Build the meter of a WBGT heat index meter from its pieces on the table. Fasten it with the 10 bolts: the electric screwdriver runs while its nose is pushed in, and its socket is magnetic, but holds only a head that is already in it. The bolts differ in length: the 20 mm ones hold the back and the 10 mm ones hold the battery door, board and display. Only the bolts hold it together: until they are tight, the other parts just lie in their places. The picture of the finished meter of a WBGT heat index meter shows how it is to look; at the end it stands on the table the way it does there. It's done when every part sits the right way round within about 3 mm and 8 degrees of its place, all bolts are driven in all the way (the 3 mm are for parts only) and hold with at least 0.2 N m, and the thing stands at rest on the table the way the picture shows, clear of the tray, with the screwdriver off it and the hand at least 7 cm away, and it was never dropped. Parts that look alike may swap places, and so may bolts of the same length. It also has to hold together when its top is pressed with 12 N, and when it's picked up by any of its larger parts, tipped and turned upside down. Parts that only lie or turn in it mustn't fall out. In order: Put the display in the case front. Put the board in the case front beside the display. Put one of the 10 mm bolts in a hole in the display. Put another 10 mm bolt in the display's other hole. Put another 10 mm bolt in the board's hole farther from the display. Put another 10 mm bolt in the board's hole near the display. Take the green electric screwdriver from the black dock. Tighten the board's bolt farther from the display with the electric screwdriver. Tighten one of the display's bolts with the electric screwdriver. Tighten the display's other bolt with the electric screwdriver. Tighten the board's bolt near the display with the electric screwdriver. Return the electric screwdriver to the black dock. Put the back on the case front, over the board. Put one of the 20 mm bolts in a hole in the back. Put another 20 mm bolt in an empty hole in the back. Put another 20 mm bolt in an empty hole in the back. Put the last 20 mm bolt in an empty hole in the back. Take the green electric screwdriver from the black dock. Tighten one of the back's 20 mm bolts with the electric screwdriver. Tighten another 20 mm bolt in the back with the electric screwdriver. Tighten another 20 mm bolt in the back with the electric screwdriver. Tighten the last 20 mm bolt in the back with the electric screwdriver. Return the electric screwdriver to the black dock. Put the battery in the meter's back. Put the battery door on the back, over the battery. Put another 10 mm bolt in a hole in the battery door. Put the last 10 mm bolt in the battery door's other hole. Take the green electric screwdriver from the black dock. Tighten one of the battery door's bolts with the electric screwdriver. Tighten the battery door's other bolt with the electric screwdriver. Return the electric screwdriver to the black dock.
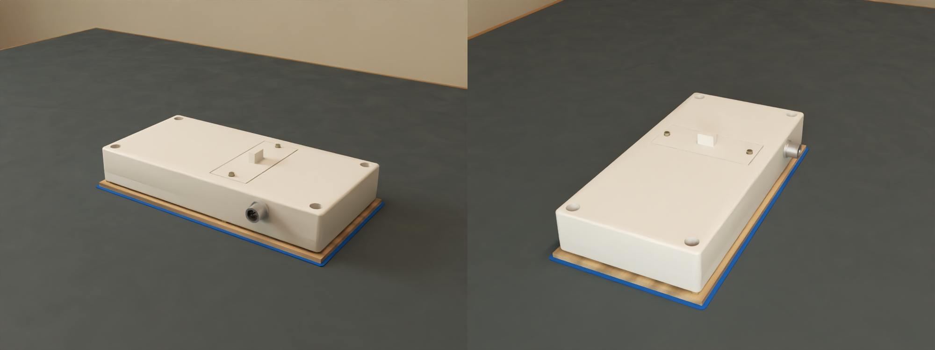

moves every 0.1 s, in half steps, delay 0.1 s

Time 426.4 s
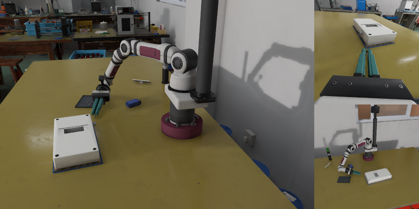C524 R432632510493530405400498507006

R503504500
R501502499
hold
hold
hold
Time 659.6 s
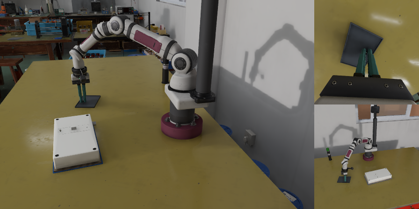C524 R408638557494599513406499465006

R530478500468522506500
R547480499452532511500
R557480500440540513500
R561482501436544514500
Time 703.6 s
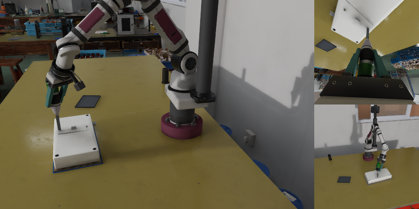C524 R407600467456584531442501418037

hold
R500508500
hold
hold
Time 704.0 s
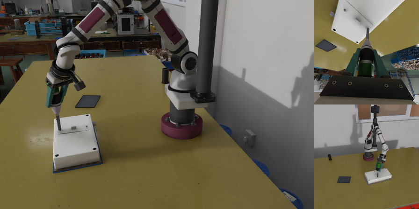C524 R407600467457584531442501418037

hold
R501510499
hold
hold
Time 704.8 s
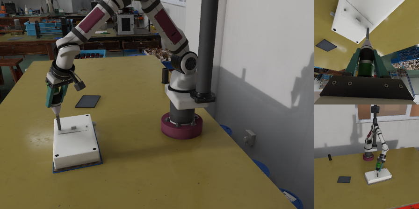C524 R408600467457584532442501418037

hold
hold
R499512499
R497512500
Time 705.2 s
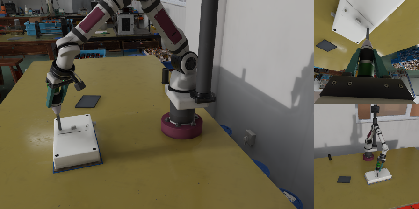C524 R408601467457585532442502418037

hold
hold
hold
R499508501
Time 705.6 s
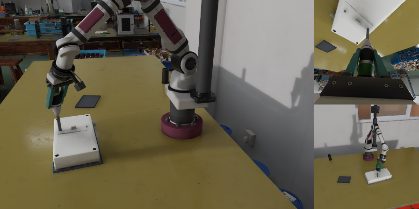C524 R408601467457585531442501418037

hold
hold
hold
hold
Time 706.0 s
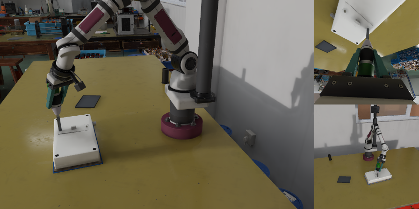C524 R408601467457585531442501418037

hold
hold
hold
R499508501
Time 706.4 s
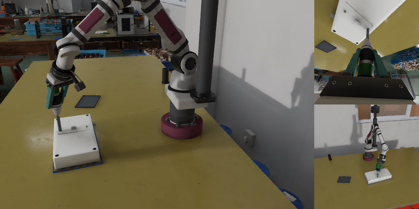C524 R408602467457585531442501418037

hold
hold
hold
hold
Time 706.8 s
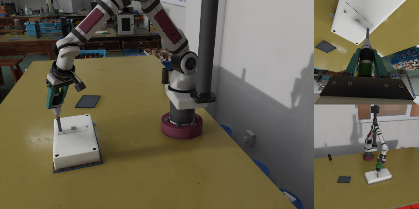C524 R408602467457585530442500418037

hold
hold
hold
hold
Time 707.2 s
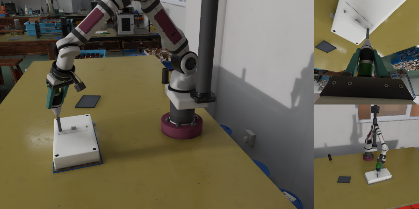C524 R408602467457585530442500418037

hold
hold
hold
hold
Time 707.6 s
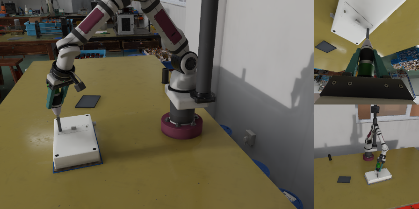C524 R408602467457585530443501418037

hold
hold
hold
hold
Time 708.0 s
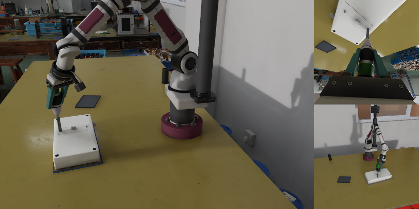C524 R408602467457585530443500418037

R500504500
R500500500
R499494501
R499488501
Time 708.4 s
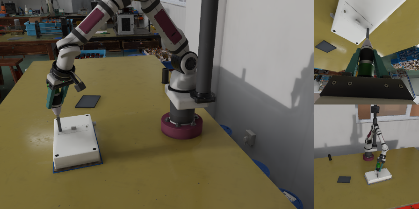C524 R408602467457585531442501418037

R499482501
R500472500
R503472500500502500500
R507472501500506500500
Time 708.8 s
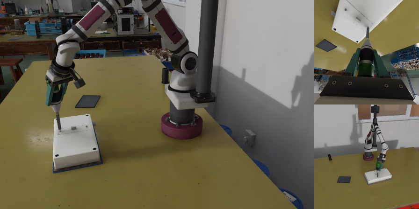C524 R408598467457585530442500418037

R525468512500518500500
R545462519500532500500
R566468525501544499500
R578484528501552499500
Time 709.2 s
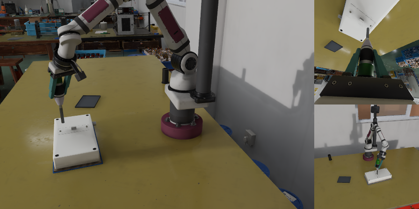C524 R413592469461585535433500426037

R578508528501552499500
R569522525501546499500
R549522515501532499500
R527514506501518499500
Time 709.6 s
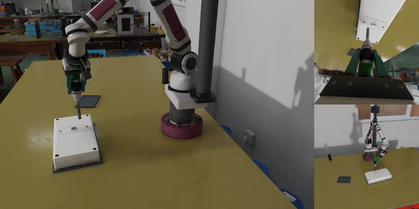C524 R429592474475585546412500453037

R511506502
hold
hold
hold
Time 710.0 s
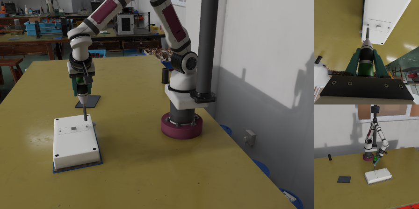C524 R432594475479585549408501460037

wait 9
R500500500
hold
R500504500
R500506500
R500508500
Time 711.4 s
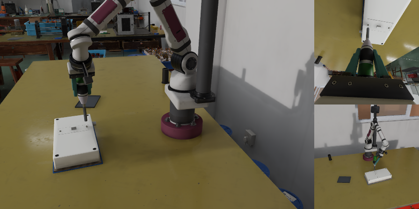C524 R432595475479585549408501460037

R500510500
R501512499
R501510499
R501508499
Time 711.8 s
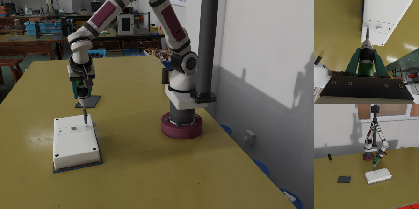C524 R432597475479585549408501460037

R501508499
R501506499
hold
R500502500
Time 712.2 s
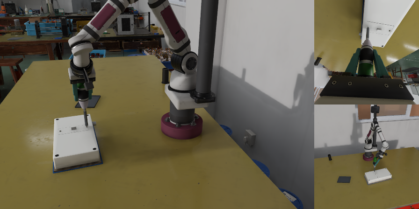C524 R433599475479585549408501460037

R500504500
R501506499
R500508500
R500508500
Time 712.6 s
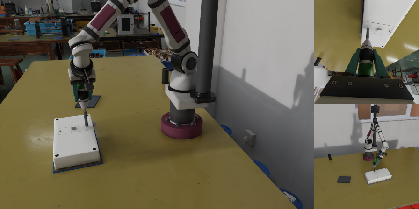C524 R433600475479585549408501460037

R500508500
R500508500
hold
R500506500
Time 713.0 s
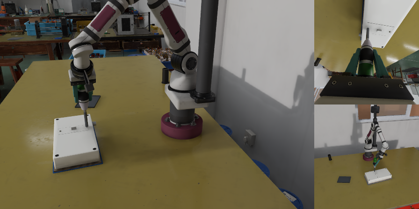C524 R433601474479585549408501460037

hold
hold
hold
R499504501
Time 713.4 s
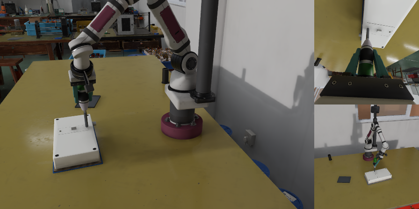C524 R433601474479585549408501460037

R499506501
hold
hold
hold
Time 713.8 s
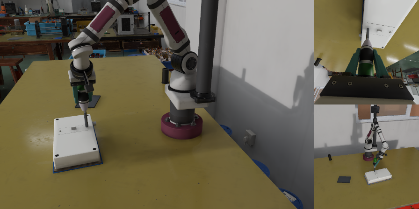C524 R433601474480585549408501460037

hold
hold
hold
hold
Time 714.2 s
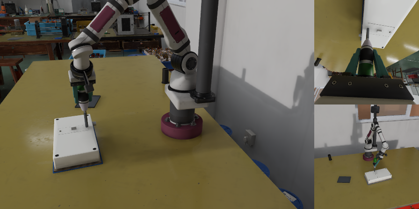C524 R433601474480585549408501460037

hold
hold
R500506500
hold
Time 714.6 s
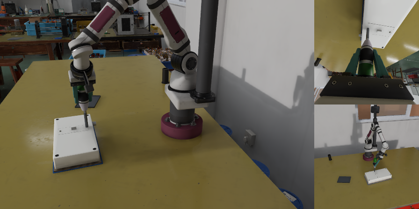C524 R433601474480585549408501460037

hold
hold
hold
R499506501
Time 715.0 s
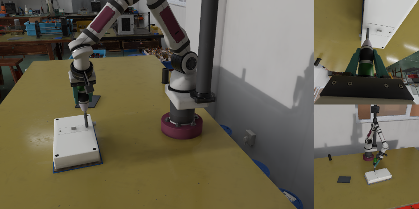C524 R433601474480585549408501460037

hold
hold
hold
hold
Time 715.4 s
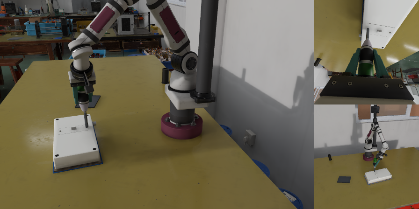C524 R433602474480585549408501460037

hold
R500504500499502501500
hold
hold
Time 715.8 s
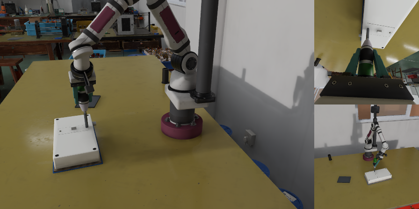C524 R433602474480585549408501460037

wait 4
R500506500
hold
R499506501
hold
hold
